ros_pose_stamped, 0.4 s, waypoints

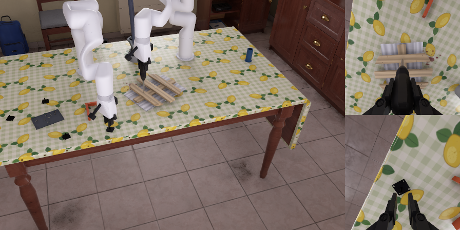R 637 -291 825, -1 0 -100, -86 -50 1, 22. L 430 -55 978, 1 -1 -100, -93 -38 0, 31. Camera 1942 -414 1961, -72 25 -65, 31 95 3
right_pose: {position: {x: 0.6372, y: -0.2909, z: 0.8250}, orientation: {x: 0.867, y: -0.499, z: -0.003, w: 0.002}}
right_gripper: {position: 0.0219}
left_pose: {position: {x: 0.4299, y: -0.0548, z: 0.9778}, orientation: {x: 0.830, y: -0.558, z: 0.005, w: 0.003}}
left_gripper: {position: 0.0308}

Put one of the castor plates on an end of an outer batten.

right_pose: {position: {x: 0.6373, y: -0.2909, z: 0.8150}, orientation: {x: 0.867, y: -0.499, z: 0.000, w: 0.001}}
left_pose: {position: {x: 0.4305, y: -0.0553, z: 0.9787}, orientation: {x: 0.830, y: -0.558, z: 0.011, w: 0.008}}
left_gripper: {position: 0.0000}
